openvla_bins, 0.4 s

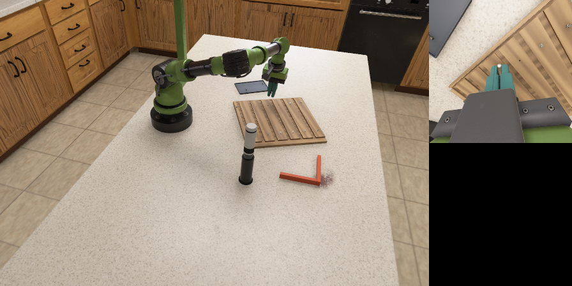R 244 -214 1321, 0 68 73, 92 29 -27, 6. Camera 772, 1 -75 -66

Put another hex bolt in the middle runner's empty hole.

146 151 124 159 167 130 0
